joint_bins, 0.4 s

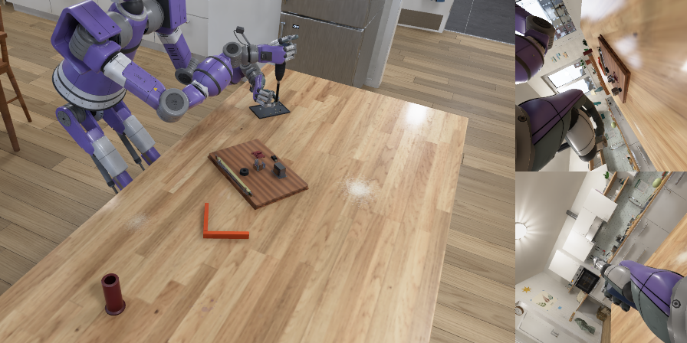R joints 85 -4 -64 90 -22 -48 154, 579 261 1107, 35 93 8, 94 -35 2, 0, tips 65 95 80, 22 45 82, 5 42 80, -11 39 78. L joints 32 21 8 107 84 -52 -138, 571 203 885, 98 -10 -19, 10 99 -2, 0, tips 17 -41 106, 20 -50 107, 7 -44 66, -10 -42 59. Torso joints 383. Base. Camera 1054 -1205 1717, -28 74 -62, 91 41 8

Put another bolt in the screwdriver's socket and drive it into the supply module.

128 128 128 128 128 128 128 0 128 128 128 128 128 128 128 128 128 128 128 128 129 129 128 128 128 128 129 1 128 128 128 128 128 128 128 128 128 128 128 129 128 128 128 128
